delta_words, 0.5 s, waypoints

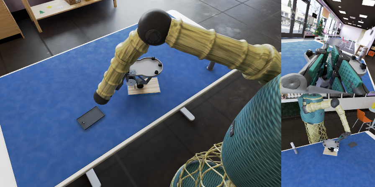R -84 743 763, 49 -4 87, 87 1 -49, 8. Base. Camera 981, 0 79 61, 100 0 0

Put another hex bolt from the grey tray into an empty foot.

R up 3 tipaway 0 close 8 B500500500
